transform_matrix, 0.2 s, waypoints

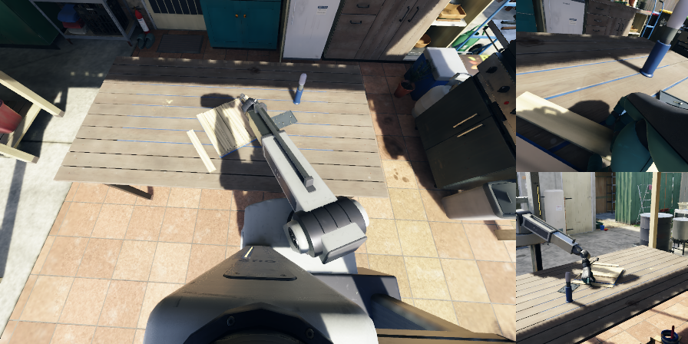R 760 207 0, 26 29 -92, 56 -82 -10, 25, tips 16 18 107, 16 78 104, 6 36 87, -8 32 78, -18 32 70. Base. Camera 10 174 884, 36 1 -93, 3 -100 0
matrix: 0.783 0.564 0.261 0.760 0.495 -0.820 0.287 0.207 0.376 -0.095 -0.922 0.000; gripper: 0.025; thumb: 0.016 0.018 0.107; index: 0.016 0.078 0.104; middle: 0.006 0.036 0.087; ring: -0.008 0.032 0.078; little: -0.018 0.032 0.070
base: 0.000 0.000 0.000

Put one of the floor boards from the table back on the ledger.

matrix: 0.784 0.564 0.261 0.760 0.495 -0.820 0.287 0.208 0.376 -0.096 -0.922 -0.001; thumb: 0.016 0.017 0.107; index: 0.015 0.079 0.107; ring: -0.009 0.031 0.077; little: -0.018 0.033 0.071
